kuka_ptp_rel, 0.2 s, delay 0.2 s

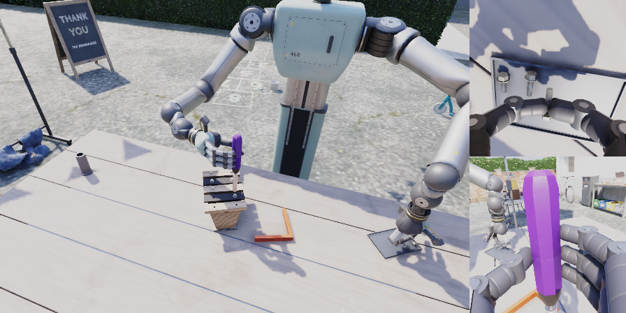R joints 15 33 -4 90 -64 27 115, 574 -141 291, 34 94 1, 94 -34 2, 21, tips 0 -21 145, 23 18 146, 0 18 146, -23 18 146. L joints 73 52 -106 77 -67 -7 -118, 497 437 32, -8 11 -99, 59 -80 -14, 0, tips 0 10 128, 23 -95 135, 0 -8 130, -23 -96 135. Torso joints 805. Base. Camera 1213 66 807, -75 -24 -61, -33 94 3

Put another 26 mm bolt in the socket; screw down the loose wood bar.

R: GRIP(6.6)
L: PTP_REL {A1 0.06, A2 0.06, A3 0.03, A4 0.06, A5 -0.07, A6 0.00, A7 -0.01}
L: GRIP(0.5)
L: SET_thumb({thumb_x 0.0, thumb_y -1.6, thumb_z -0.4})
L: SET_index({index_x 0.0, index_y 1.8, index_z 0.8})
L: SET_middle({middle_x 0.0, middle_y 1.8, middle_z -1.8})
L: SET_ring({ring_x 0.0, ring_y -0.9, ring_z -0.4})
